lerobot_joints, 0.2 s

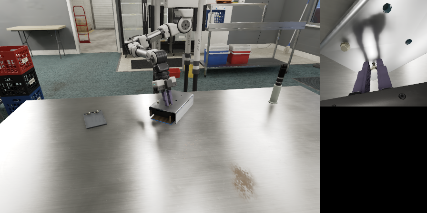R joints 78 72 -91 103 73 -72 -2, 757 -167 86, 32 18 -93, -46 89 1, 14. Torso joints 678. Base. Camera 1594 -305 520, -88 10 -47, 12 99 -1
{"j1.pos": 78.1, "j2.pos": 72.0, "j3.pos": -91.3, "j4.pos": 103.4, "j5.pos": 73.4, "j6.pos": -71.7, "j7.pos": -2.1, "grip.pos": 12, "t1.pos": 678.4, "forward.pos": 0.0, "left.pos": 0.0, "turn_left.pos": 0.0}

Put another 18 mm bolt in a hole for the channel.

{"j1.pos": 78.1, "j2.pos": 72.1, "j3.pos": -91.3, "j4.pos": 103.4, "j5.pos": 73.4, "j6.pos": -71.6, "j7.pos": -2.1, "grip.pos": 26, "t1.pos": 678.4, "forward.pos": 0.0, "left.pos": 0.0, "turn_left.pos": 0.0}
